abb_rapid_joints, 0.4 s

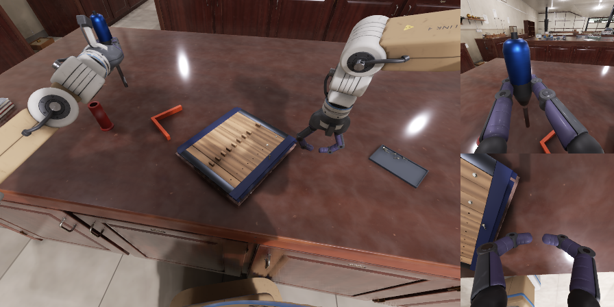R joints 111 31 -126 84 -65 18 -104, 457 -311 84, 0 0 -100, -39 -92 0, 15, tips 0 -16 130, 0 15 130. L joints 64 23 -54 74 6 -38 144, 743 217 304, 99 -6 -8, -6 -100 3, 21, tips 0 -9 150, 0 -46 156. Torso joints 439. Base. Head -8 50. Camera 106 -10 543, 63 -9 -77, -14 -99 0
T_ROB_R: MoveAbsJ [110.5,30.6,-125.7,84.4,-65.3,17.7,-104.0], vmax, fine, tool0;
T_ROB_R: g_MoveTo 14.5;
T_ROB_R: Set_thumb [0.0,-15.8,130.3];
T_ROB_R: Set_index [0.0,15.3,130.3];
T_ROB_L: MoveAbsJ [63.6,23.1,-53.5,73.9,5.9,-38.3,143.9], vmax, fine, tool0;
T_ROB_L: g_MoveTo 20.5;
T_ROB_L: Set_thumb [0.0,-8.7,150.1];
T_ROB_L: Set_index [0.0,-45.8,156.3];
Set_torso [439.0];
Set_base [0.0,0.0,0.0];
Set_head [-7.9,50.1];

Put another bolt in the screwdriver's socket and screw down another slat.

T_ROB_R: MoveAbsJ [110.6,31.0,-125.7,84.8,-65.2,17.6,-104.1], vmax, fine, tool0;
T_ROB_R: g_MoveTo 14.4;
T_ROB_R: Set_thumb [0.0,-16.4,130.0];
T_ROB_R: Set_index [0.0,15.3,130.4];
T_ROB_L: MoveAbsJ [63.7,23.0,-53.7,74.2,6.0,-38.8,143.7], vmax, fine, tool0;
T_ROB_L: g_MoveTo 5.7;
T_ROB_L: Set_thumb [3.0,-61.6,101.1];
T_ROB_L: Set_index [-2.0,25.2,139.3];
Set_base [19.4,78.5,3.4];
Set_head [-7.8,50.1];
